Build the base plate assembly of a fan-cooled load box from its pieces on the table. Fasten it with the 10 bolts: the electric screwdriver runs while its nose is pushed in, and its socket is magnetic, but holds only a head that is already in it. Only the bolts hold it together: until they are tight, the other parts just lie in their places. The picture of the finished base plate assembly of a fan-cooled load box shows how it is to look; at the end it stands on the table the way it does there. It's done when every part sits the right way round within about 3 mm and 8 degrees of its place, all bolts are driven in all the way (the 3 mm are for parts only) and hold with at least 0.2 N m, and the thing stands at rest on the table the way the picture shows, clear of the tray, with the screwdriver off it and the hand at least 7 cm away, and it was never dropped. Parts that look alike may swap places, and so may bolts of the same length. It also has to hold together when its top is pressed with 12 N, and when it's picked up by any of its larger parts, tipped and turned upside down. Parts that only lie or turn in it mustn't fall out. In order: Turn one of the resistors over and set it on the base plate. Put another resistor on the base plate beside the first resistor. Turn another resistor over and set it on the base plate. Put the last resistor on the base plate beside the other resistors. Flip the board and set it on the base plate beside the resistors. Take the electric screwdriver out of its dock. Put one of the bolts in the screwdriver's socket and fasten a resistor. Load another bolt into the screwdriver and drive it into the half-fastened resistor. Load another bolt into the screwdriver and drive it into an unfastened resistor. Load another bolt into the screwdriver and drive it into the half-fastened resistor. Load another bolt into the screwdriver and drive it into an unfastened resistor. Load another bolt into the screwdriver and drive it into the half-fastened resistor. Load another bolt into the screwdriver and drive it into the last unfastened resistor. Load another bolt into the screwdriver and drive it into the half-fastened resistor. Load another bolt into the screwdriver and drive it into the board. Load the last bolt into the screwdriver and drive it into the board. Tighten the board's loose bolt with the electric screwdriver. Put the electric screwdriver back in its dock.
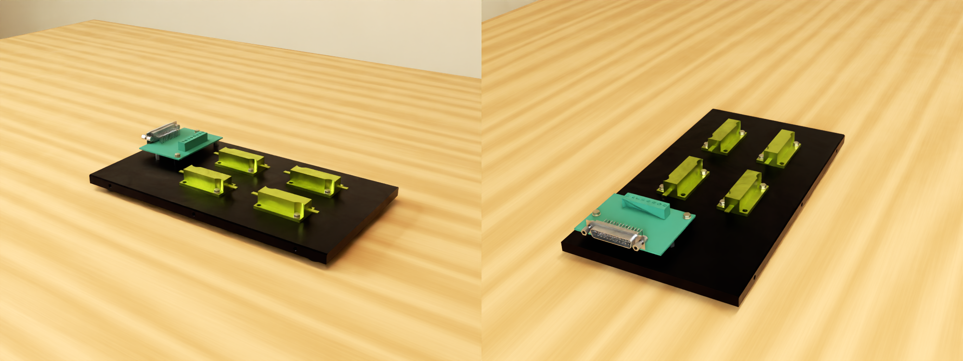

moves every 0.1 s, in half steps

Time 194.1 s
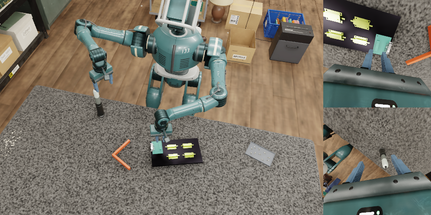C552 R435766495501600500427501432077e406724561 L514816441500600501401500489025e583751466

R420508550501506502497
R430524539501506502497
R453532524501504502497
R476534511501502502497
R492524503501500502497
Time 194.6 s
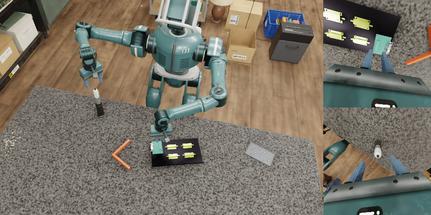C552 R422772502501600500424501435071e403736572 L514816441500600501401500489025e583751466

R498510501500500500497
R500500500500500500497
R500498500500500500497
R499500498500500500497
R499500498500500500497
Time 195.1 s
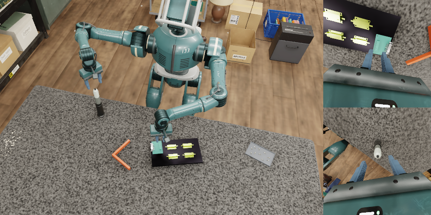C552 R422773502501600500424501435062e402737572 L514816441500600501401500489025e583751466

R500500500500500500497
R502500499500500500497
R500500500500500500497
R500500500500500500497
hold
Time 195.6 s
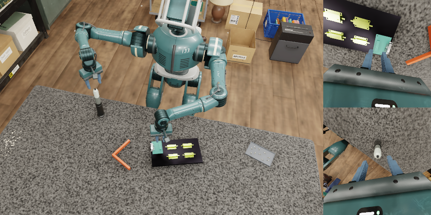C552 R422773502501600500424501435056e402736572 L514816441500600501401500489025e583751466

hold
R500508500499498503500
R497518499499496503500
R496536501500496500500
R497552502500496500500
R501564502500496500500
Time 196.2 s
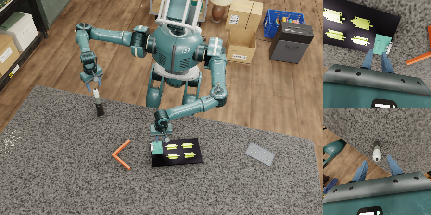C552 R421780502500600500426500433056e402739573 L514816441500600501401500489025e583751466

R504568499
R504570499
R503566501
R500552500
R499532498e498514501
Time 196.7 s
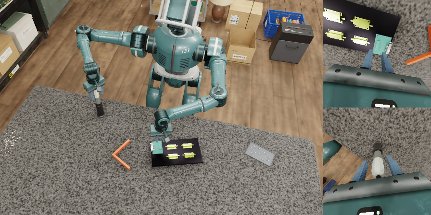C552 R422798502500600500427500432056e402743574 L514816441500600501401500489025e583751466

R500516500
hold
hold
R500498500500500500460
R500500500500500500460
